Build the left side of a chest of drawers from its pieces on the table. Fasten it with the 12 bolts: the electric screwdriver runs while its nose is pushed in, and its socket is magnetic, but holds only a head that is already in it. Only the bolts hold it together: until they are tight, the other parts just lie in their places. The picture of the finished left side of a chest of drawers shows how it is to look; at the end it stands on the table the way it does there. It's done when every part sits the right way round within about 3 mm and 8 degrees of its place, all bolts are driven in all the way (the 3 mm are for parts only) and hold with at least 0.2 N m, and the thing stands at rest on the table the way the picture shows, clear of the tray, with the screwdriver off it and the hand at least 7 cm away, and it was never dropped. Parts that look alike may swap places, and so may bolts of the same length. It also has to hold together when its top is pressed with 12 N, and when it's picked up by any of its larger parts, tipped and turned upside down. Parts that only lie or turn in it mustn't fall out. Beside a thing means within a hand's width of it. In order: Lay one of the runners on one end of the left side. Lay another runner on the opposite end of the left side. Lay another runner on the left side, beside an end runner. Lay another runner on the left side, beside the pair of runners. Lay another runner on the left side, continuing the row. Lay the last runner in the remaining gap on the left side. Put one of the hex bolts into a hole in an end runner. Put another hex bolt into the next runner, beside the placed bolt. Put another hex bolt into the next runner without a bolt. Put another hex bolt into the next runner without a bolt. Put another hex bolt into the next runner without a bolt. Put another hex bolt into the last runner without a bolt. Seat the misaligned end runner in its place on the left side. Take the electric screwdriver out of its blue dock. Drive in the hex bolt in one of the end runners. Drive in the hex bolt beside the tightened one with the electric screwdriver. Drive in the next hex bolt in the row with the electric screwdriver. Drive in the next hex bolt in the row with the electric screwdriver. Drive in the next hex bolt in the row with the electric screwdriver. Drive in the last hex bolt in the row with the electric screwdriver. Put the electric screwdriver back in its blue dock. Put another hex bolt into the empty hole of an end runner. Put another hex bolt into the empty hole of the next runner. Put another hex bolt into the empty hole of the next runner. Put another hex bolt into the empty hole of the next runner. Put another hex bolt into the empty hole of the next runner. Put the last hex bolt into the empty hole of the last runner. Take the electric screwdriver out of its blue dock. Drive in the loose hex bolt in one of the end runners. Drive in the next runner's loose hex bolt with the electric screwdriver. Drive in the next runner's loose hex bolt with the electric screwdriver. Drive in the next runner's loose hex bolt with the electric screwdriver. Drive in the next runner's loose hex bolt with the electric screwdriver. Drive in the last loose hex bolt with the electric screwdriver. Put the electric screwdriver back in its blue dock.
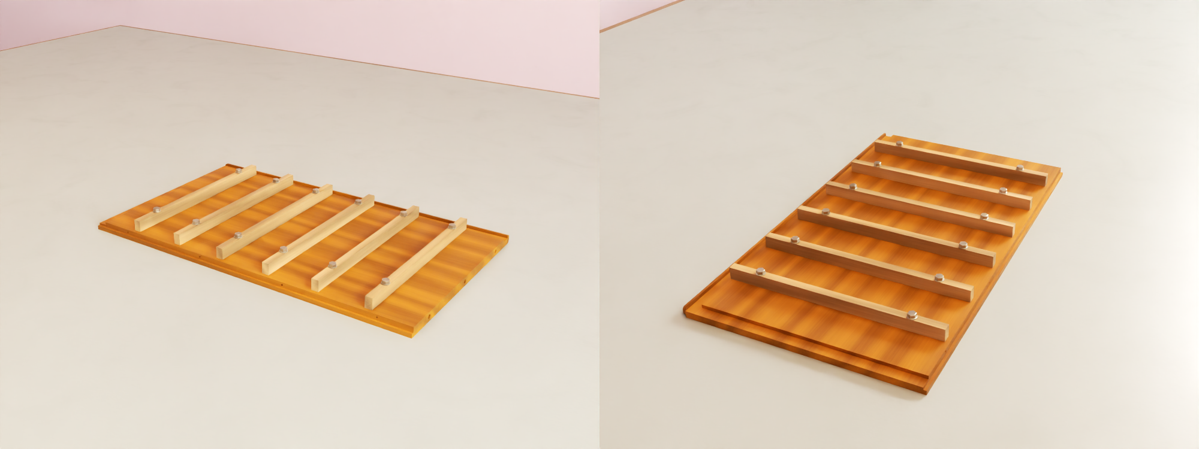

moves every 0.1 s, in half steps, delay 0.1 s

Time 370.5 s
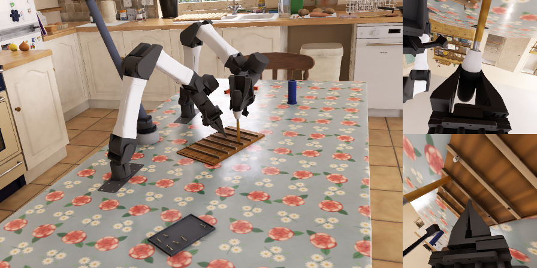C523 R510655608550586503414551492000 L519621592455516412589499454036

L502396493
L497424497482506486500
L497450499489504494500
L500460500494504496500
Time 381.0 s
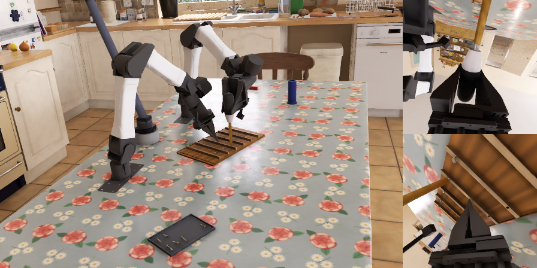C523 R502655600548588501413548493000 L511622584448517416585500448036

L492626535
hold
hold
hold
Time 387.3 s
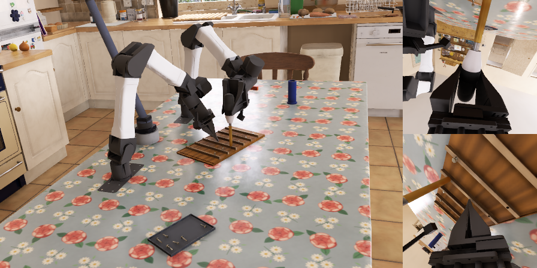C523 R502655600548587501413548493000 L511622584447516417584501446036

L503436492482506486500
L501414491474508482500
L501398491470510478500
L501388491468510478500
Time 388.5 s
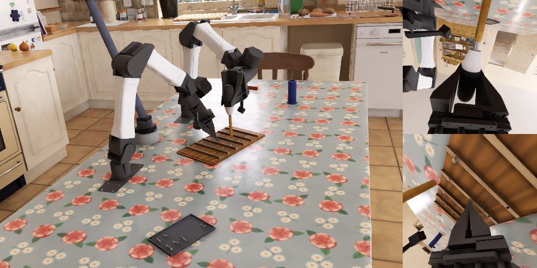C523 R502655600548587501413548493000 L511615584447516417584498446036

hold
hold
hold
hold
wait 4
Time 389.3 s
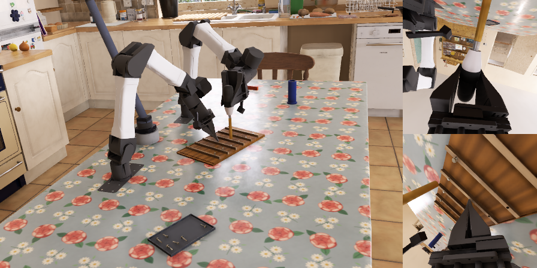C523 R502655600548587501413548493000 L511615584447516417584498446036

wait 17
R417590475492500544500 L502454493486504491500
R426580475492500540500 L495460487488506492500
R439568477492500533500 L490464480488510492500
R457550485494500522500 L485462472488510492500
R476526492495500510500 L480462467491512493500
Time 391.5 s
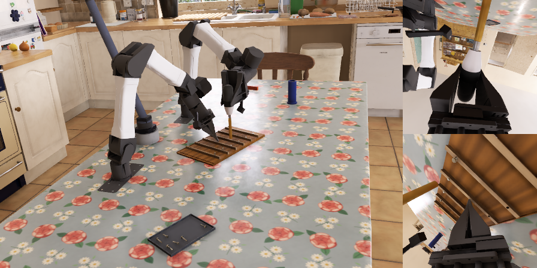C523 R502655600549587501413549493000 L510614583446516417583498445036

R492496497499500503500 L476462466491512495500
R499470498501500497500 L476462466491512495500
R492458486 L480466471
R484454476 L484472476
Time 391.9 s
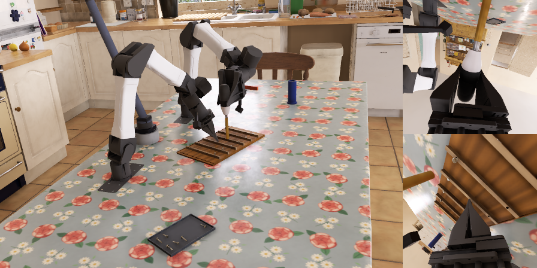C523 R501654599548588500412548493000 L506613579442516421580498441036

R473466465507500495500 L489484483491506495500
R465494456507500495500 L490492487491506495500
R467524466502500499500 L493494488
R474540484498500501500 L494490490
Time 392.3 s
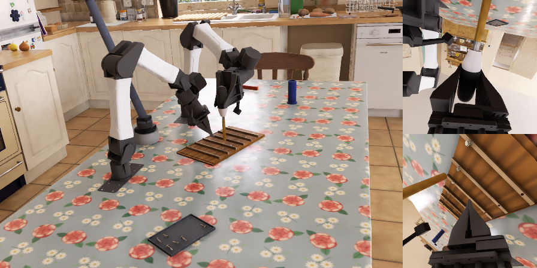C523 R496650593550586503414550494000 L504614577441517421580500440036

R485534495496500501500 L494486491490504495500
R488528498497500503500 L494486491
R485528500497500508500 L494486491
R479532495496500512500 L494486491
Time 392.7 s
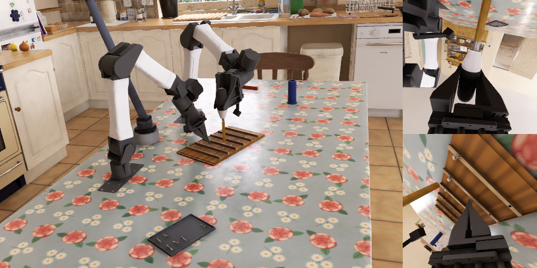C523 R494654592549587502413550494000 L504615577441517421580499440036

R471538492497500514500
R459548488495500521500 L497484493
R444560483495500530500
R431570478493500537500
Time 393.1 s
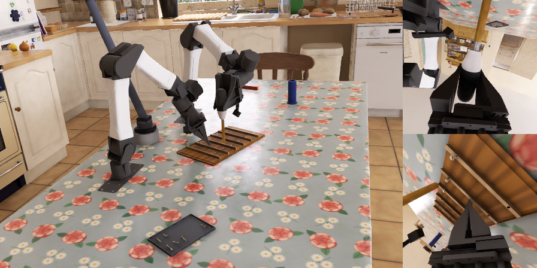C523 R494655592549587502413549494000 L504616577440517422580499439036

R424576476493500542500
R417580475492500544500
R415582475
hold
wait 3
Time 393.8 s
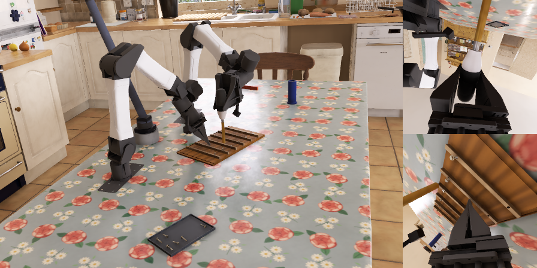C523 R494655592549587501413549494000 L504616577440517422580499439036

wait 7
L496484491
L494488491
L494490491
L493492492
L492492490
L490492491
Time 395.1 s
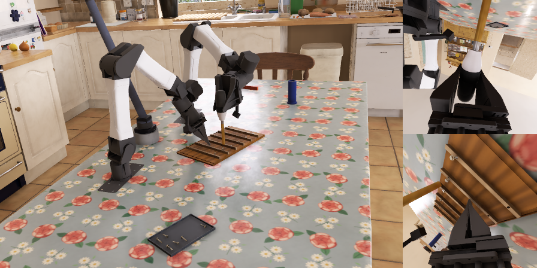C523 R494655592549587501413549494000 L503617577440517422580499439036

L492492490
L493490492
L494488491
L495488493
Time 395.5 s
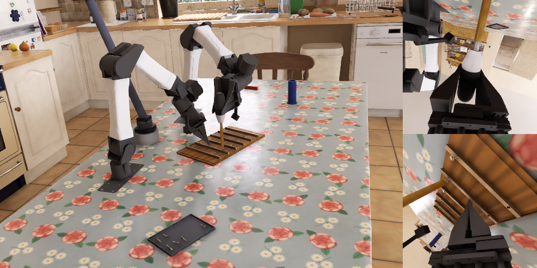C523 R494655592549587501413549494000 L502619577440517422579500439036

L497488493492502497500
L498492494
L498496494495502498500
L498502494497500499500
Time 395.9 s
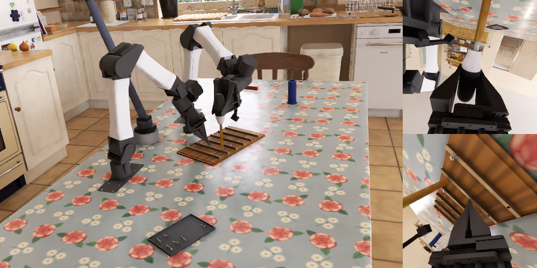C523 R494655592550587501413549494000 L502620577440517421580499439036

L502500488
L505500485499498498500
L505502485
L504504488500498500500
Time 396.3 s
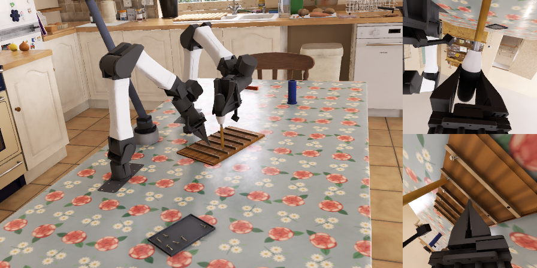C523 R494655592550587501413550494000 L502620576441517421580499440036

hold
hold
hold
hold
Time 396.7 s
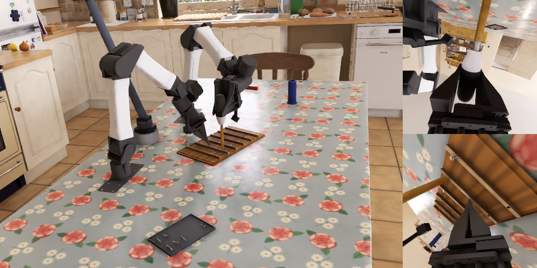C523 R494655592550587501413550494000 L502620576441517421580500440036

hold
hold
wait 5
L503502492
L509500496
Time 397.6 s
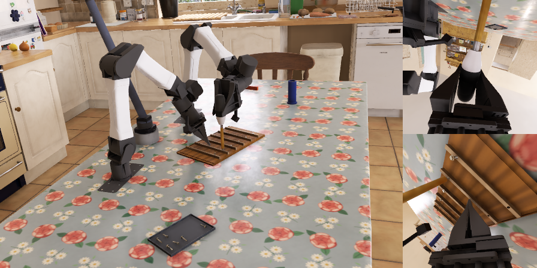C523 R494655592550587501413550494000 L502620576441517421580500440036

L511496500497502499500
L506490504
L505484507497502499500
L501486508497500499500
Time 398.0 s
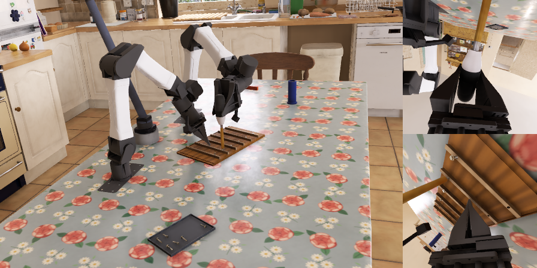C523 R494655592550587501413550494000 L502620576440517422579499439036

L498488507
L493490505
L490494502500498500500
L492502497503498501500
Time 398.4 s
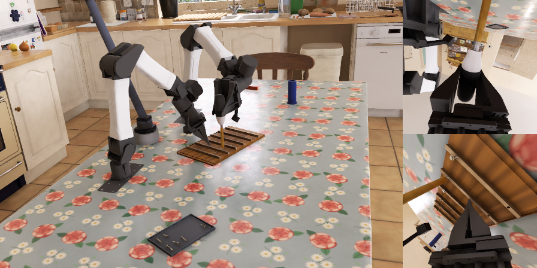C523 R494655592550587501413550494000 L502620576441517421580498440036

L494506491
L495502487
L499500486
L506498487
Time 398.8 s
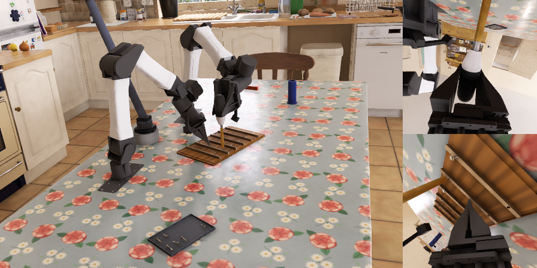C523 R494655592550587501413550494000 L502620575442517421580499441036

L508498493498502501500
L504494500
L498490505495504498500
L497490508
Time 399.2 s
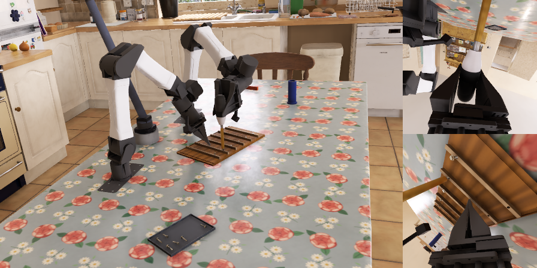C523 R494655592550587501413550494000 L503620575441518421580500440036

L497488508495502498500
L498488505495502498500
hold
hold
hold
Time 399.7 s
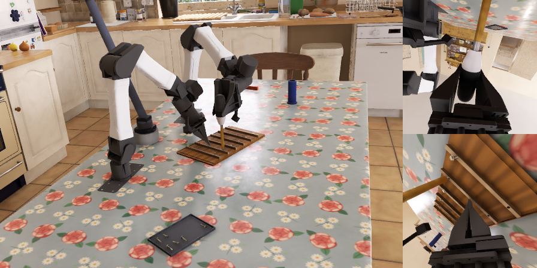C523 R494655592550587501413550494000 L502620575441517421580499440036

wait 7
L498494507497502499500
L500510511505498502500
L500532515513496506500
L502556521521494511500
L501582525531490514500
L499608530539488517500
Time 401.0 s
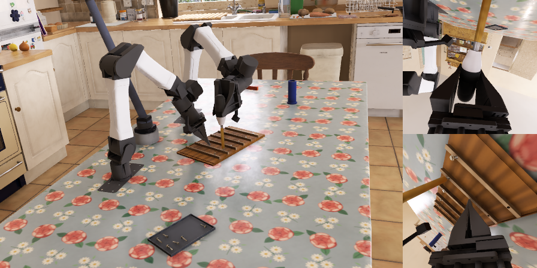C523 R494655592550587501413550494000 L503621576441518421580499440036

L498626533545486521500
L498632537547486522500
L498632537548486524500
L498630539
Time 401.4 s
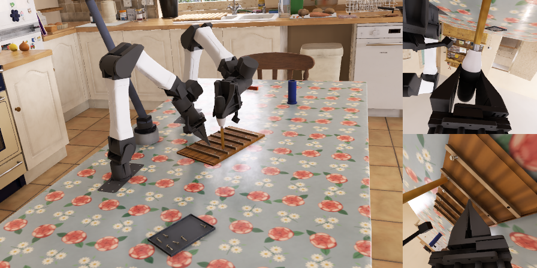C523 R494655592550587501413550494000 L502622576441518422580500440036

L498630539
hold
L498632537
hold
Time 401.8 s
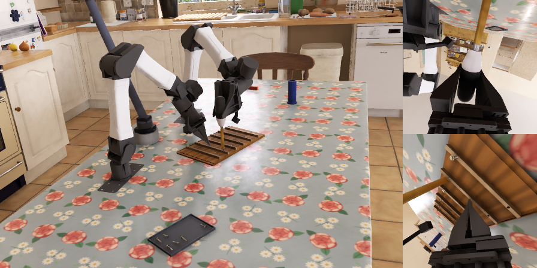C523 R494655592550587501413550494000 L502622576440517422580500440036

hold
hold
hold
hold
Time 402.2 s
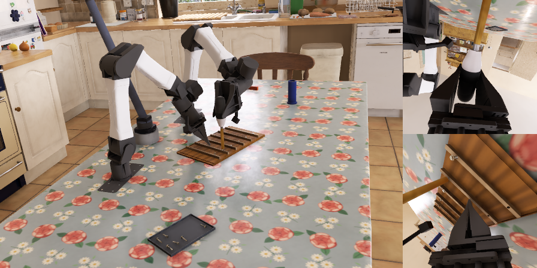C523 R494655592550587501413550494000 L502622576441517422580500440036

hold
hold
hold
hold
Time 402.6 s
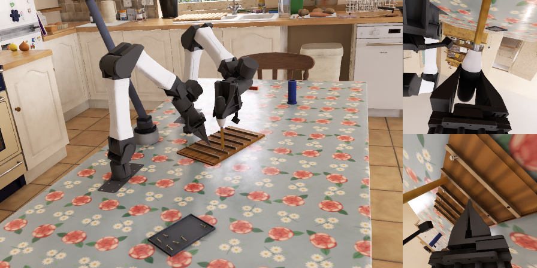C523 R494655592550587501413550494000 L502622576441517422580500440036

hold
L496630538
hold
hold
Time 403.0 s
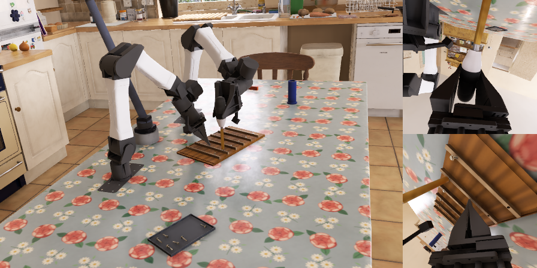C523 R494655592550587501413550494000 L502622576441517421580500440036

hold
hold
hold
hold
